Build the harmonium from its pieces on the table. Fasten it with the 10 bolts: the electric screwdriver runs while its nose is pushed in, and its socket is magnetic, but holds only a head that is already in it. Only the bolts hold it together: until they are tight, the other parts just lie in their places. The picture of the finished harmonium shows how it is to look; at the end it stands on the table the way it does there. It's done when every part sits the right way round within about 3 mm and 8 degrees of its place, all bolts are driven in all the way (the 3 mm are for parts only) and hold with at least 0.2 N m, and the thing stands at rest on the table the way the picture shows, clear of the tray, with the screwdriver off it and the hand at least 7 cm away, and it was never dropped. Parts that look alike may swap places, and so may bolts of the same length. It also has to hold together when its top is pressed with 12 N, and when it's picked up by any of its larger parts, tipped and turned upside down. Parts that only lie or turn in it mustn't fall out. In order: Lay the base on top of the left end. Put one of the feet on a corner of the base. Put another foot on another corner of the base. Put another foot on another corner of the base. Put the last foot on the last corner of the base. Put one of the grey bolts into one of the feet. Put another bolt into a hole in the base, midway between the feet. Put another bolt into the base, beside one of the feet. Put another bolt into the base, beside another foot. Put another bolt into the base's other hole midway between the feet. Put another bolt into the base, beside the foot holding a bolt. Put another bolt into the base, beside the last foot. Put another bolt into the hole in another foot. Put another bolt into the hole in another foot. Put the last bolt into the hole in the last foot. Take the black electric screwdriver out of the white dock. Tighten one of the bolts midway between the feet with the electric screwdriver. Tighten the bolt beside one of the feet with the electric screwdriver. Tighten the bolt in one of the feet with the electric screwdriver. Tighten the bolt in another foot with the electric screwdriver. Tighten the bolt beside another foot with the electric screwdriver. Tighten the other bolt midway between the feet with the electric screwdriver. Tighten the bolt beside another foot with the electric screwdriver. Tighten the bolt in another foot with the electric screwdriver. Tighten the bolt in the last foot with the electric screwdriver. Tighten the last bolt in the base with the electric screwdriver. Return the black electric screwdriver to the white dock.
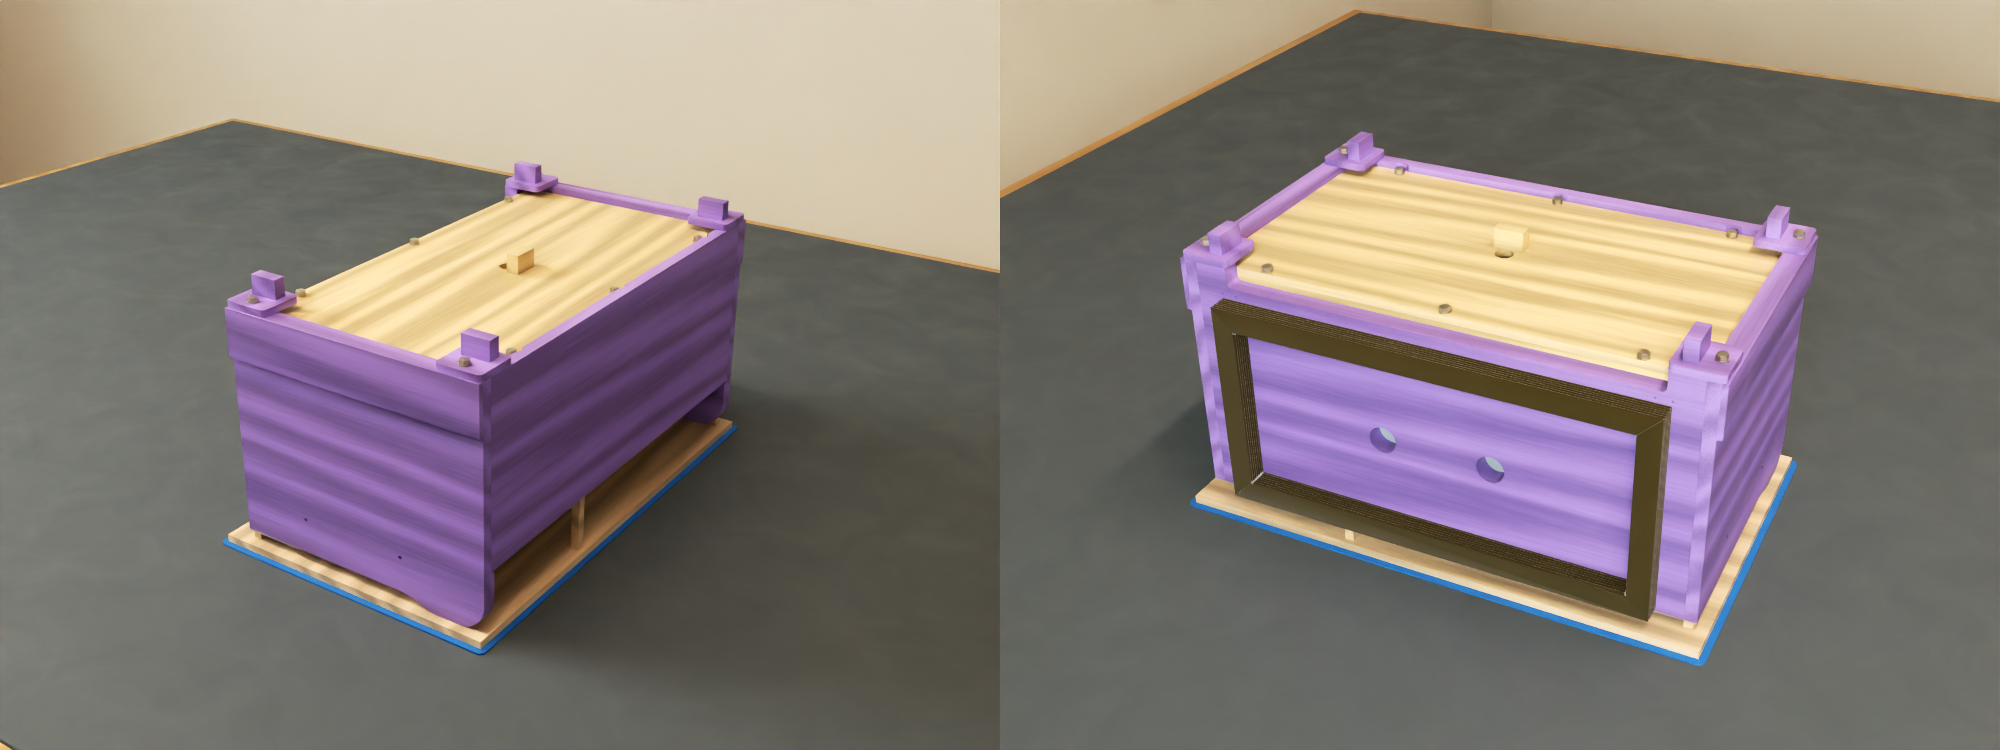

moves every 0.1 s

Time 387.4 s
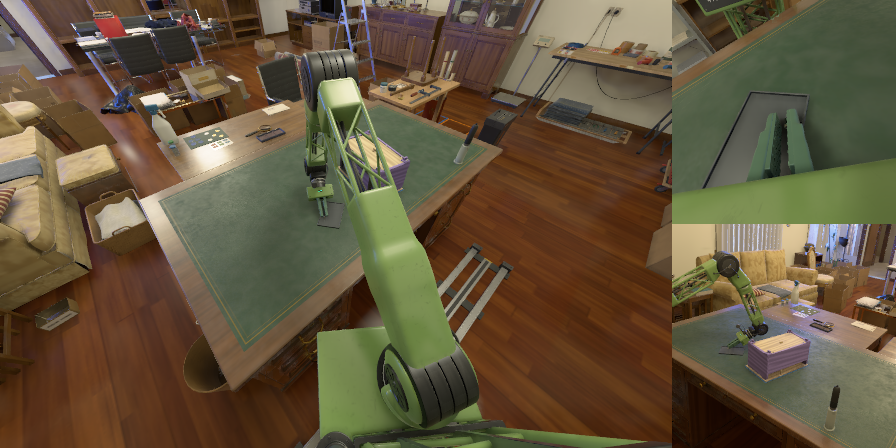C550 R493685408523547415403503476010e497552406 E495550

hold
hold
R500500500500500500490
hold
hold
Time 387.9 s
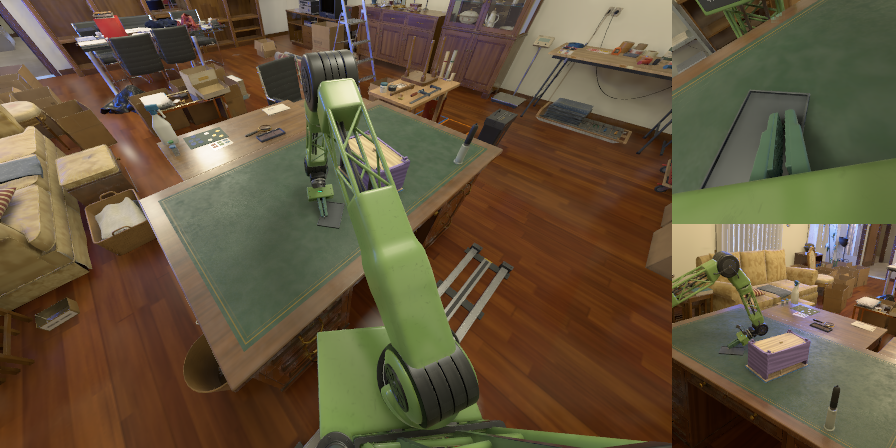C550 R493686408523547415403503476007e497553406 E495550

hold
hold
hold
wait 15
R500496500
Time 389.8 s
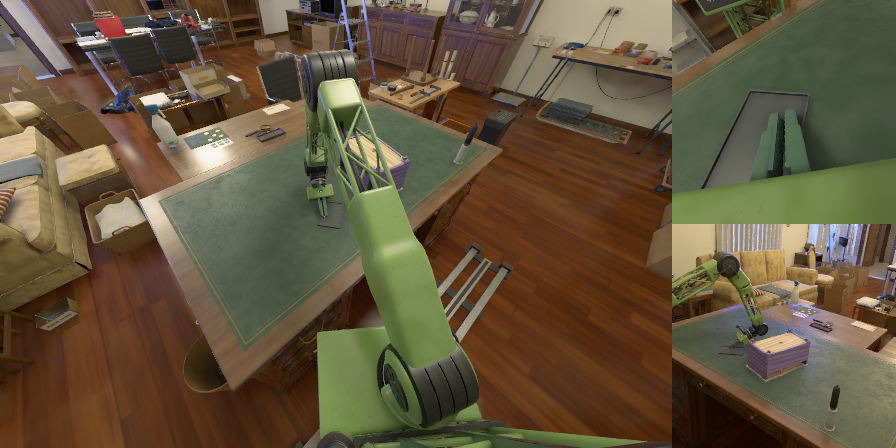C550 R493685408523547415403503476006e497553406 E495550

R500491500
R500484501
R501479502500501499500
R503470508501505497500
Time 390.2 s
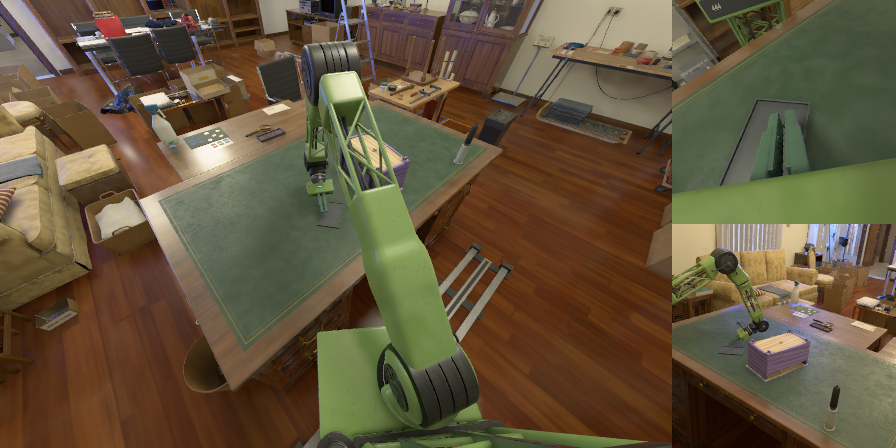C550 R493678409522548415403505477006e498548403 E495550

R507462516503509495500
R511461524504513492500
R513464530505517489500
R515468535505520487500
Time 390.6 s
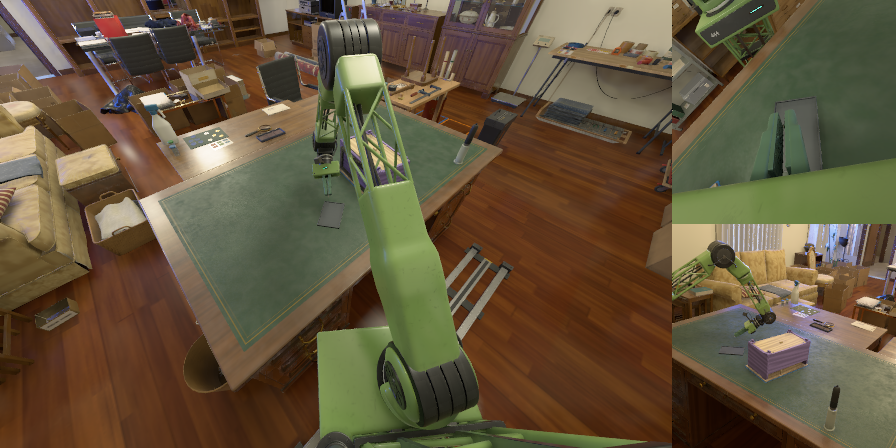C550 R498661419511552415402519499006e508538400 E495550

R517470538506521487500
R518475541507522486500
R518477543507523485500
R519479545507524485500
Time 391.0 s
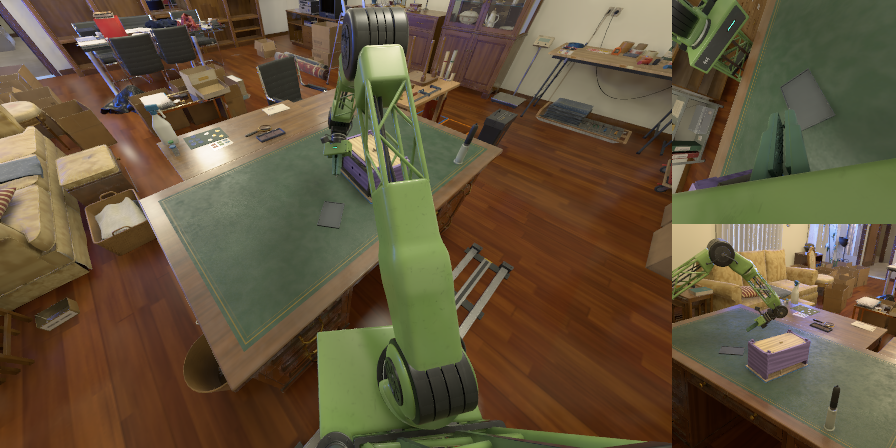C550 R506649436495560420414537534006e521533400 E495550

R520482546508524485500
R520484546508524484500
R521485546508525484500
R521487547508525484500
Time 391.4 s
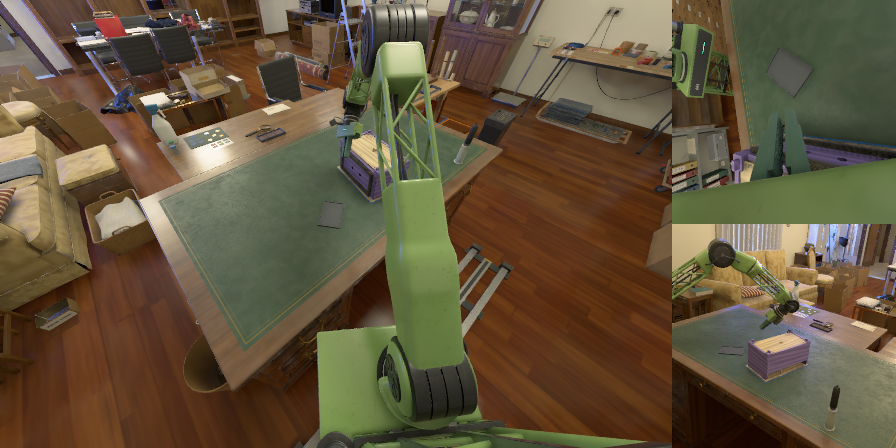C550 R514641455483571432443549566006e531532401 E495550

R521489547509525484500
R520491548509525484500
R521492548508525484500
R521494548508525483500
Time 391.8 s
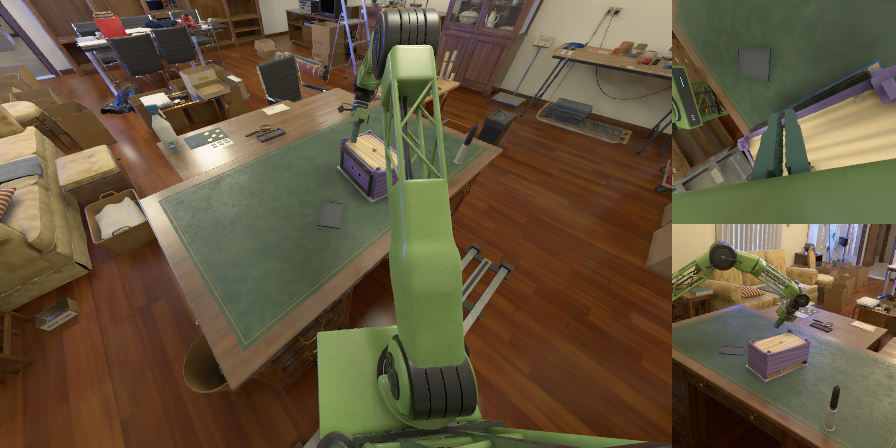C550 R521636475479583449484549586006e538534403 E495550

R521495548509525483500
R521495548509524484500
R521497548509524484500
R522501548508525483500
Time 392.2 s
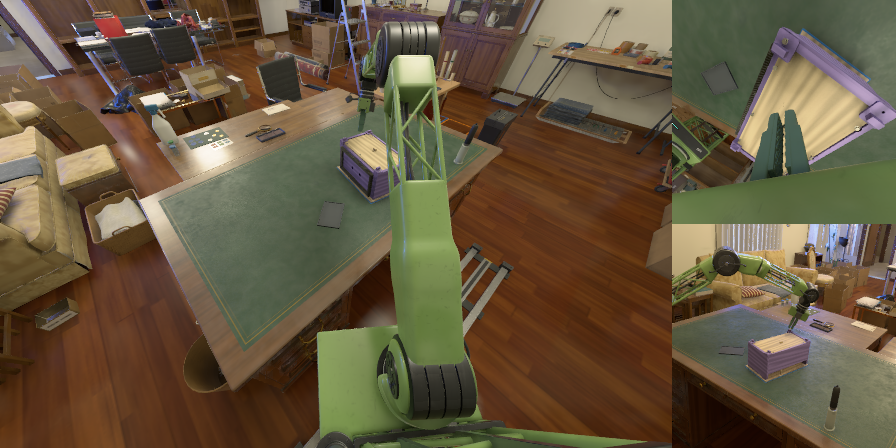C550 R529634495485593467528536589006e541540407 E495550

R522501548509525483500
R522507547509524484500
R521511544508523484500
R517516535506518487500
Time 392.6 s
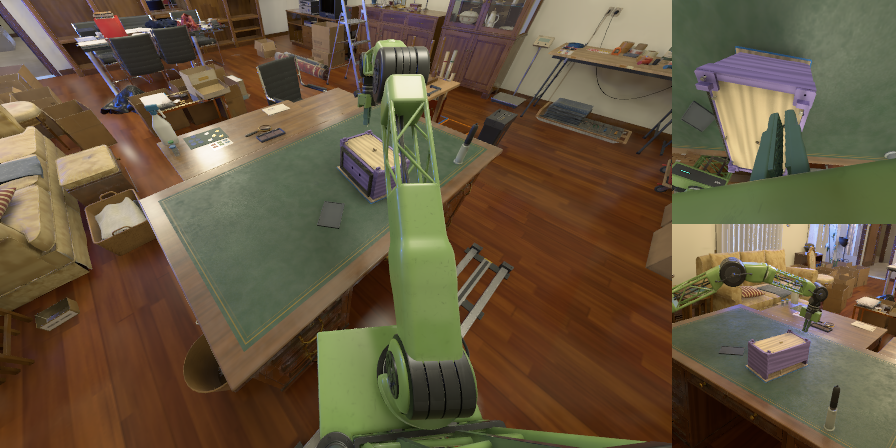C550 R536636512496598480561518577006e542552415 E495550

R510519524504511492500
R505516512503505496500
R502514504501502498500
R500509500
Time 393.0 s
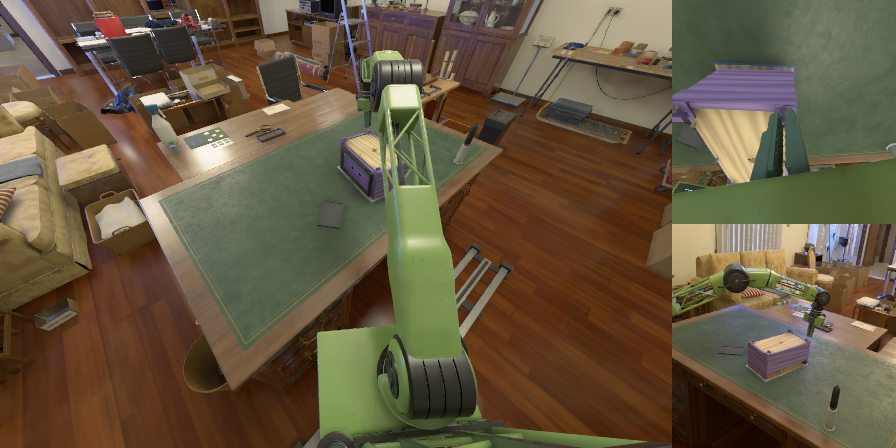C550 R538643519502599484570510571006e541560419 E495550

R499507500
R499504500
hold
R500501500
hold
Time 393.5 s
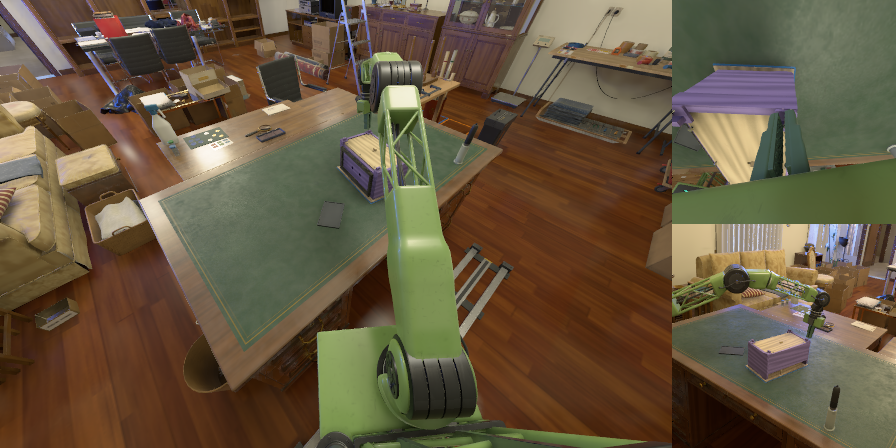C550 R538645519502599483570510571006e541560419 E495550

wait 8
R500501500
R500502500
R500503500
R500503500
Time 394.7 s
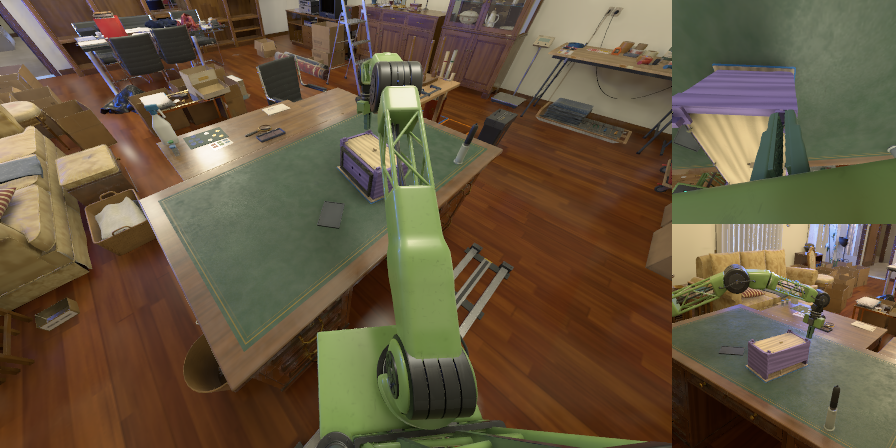C550 R538645519502599483570510571006e541561419 E495550

R500503500
hold
hold
R501500500
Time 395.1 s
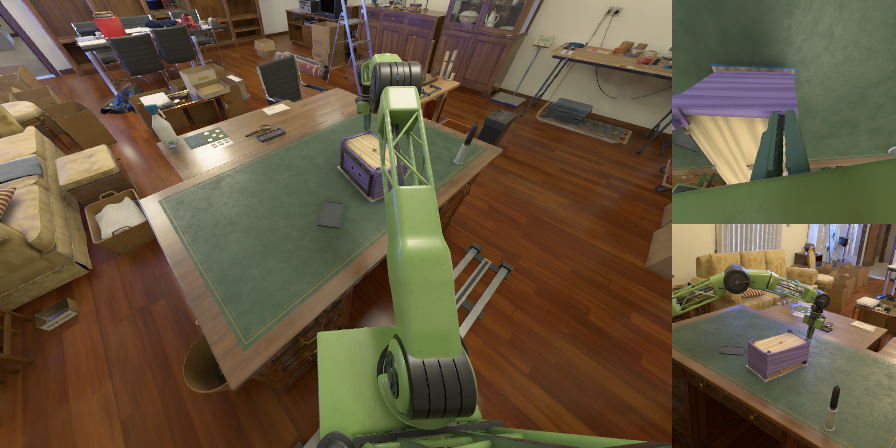C550 R538646519502599483570510571006e541561419 E495550

hold
R500501500499500499500
R500501500498500498500
R500502500498500497500
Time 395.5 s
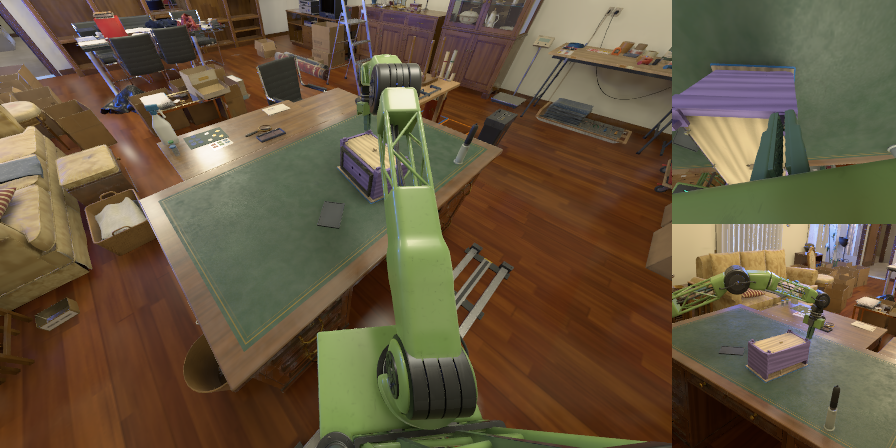C550 R538647519503598482570510571006e541562420 E495550

R500500500498500497500
R500500500
hold
hold
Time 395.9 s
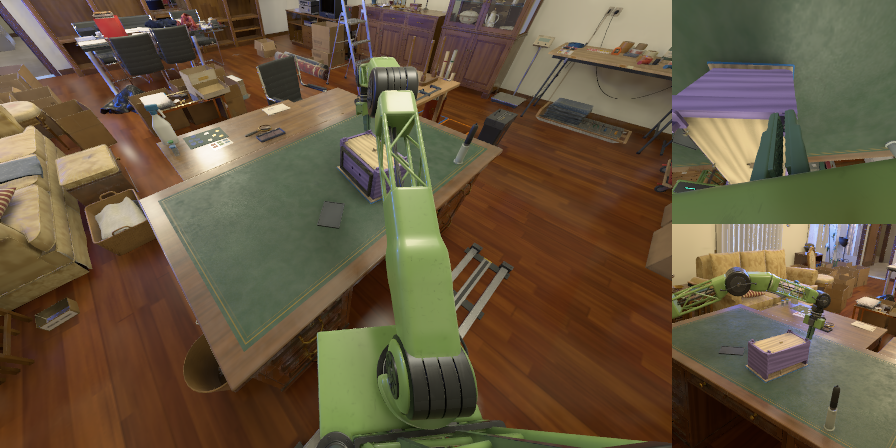C550 R538647519506598480570510570006e540564421 E495550

hold
hold
hold
hold
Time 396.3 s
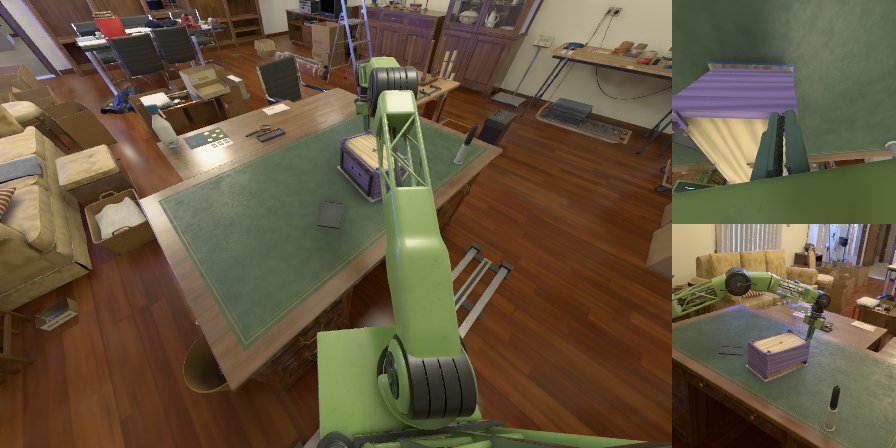C550 R538647519506598480570510570006e540564421 E495550

hold
hold
hold
hold
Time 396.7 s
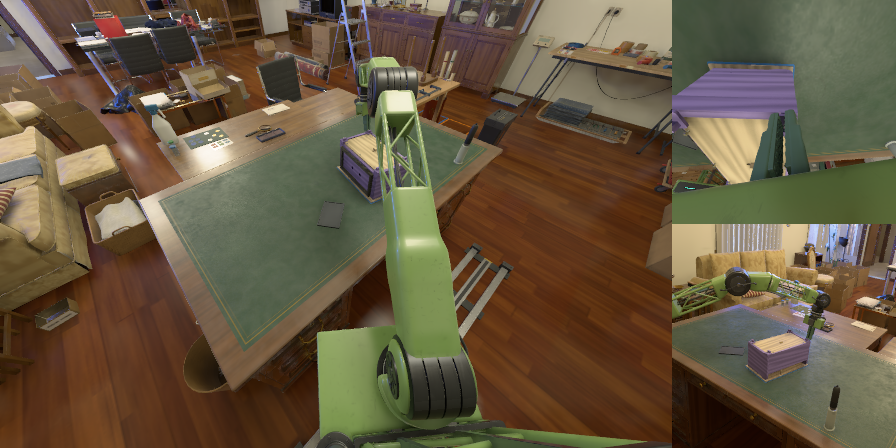C550 R538647519506598480570510570006e540564421 E495550

hold
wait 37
R500500500500500500514
R500500500500500500504
hold
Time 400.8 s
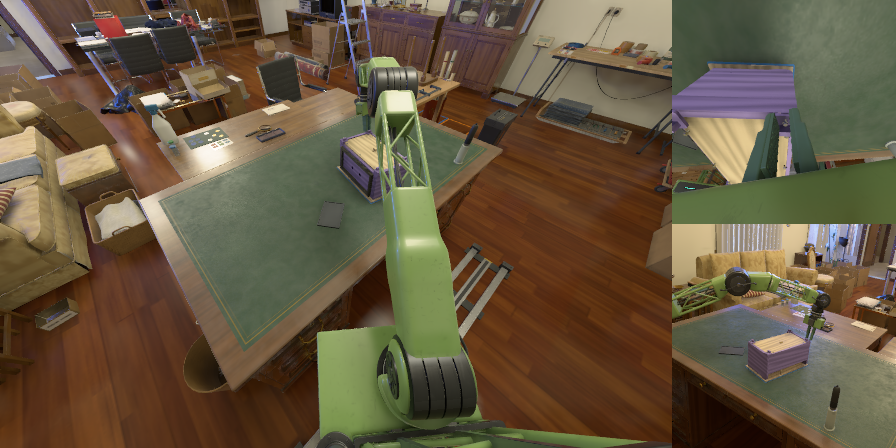C550 R538647519506598480570510570016e540564421 E495550

R500497500
R500492500
R500486500
R500482500
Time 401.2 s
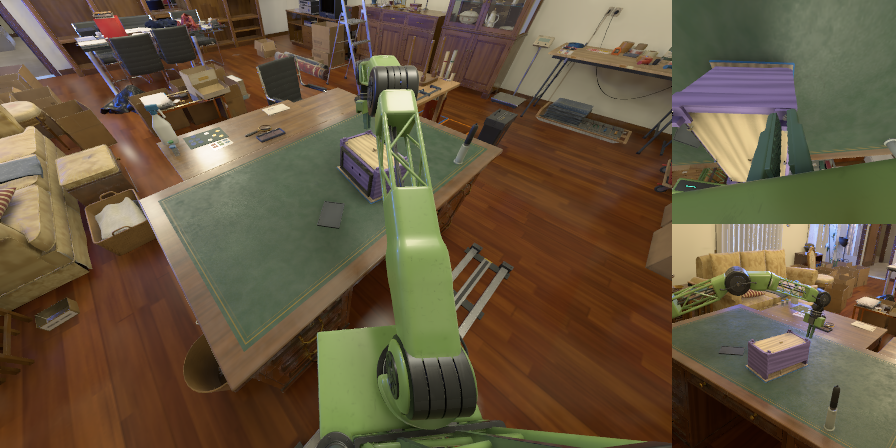C550 R538644519506598480570510570010e540563420 E495550

R503474498502500501500
R508466496504500502536
R512464493506500504500
R513472493508501504500
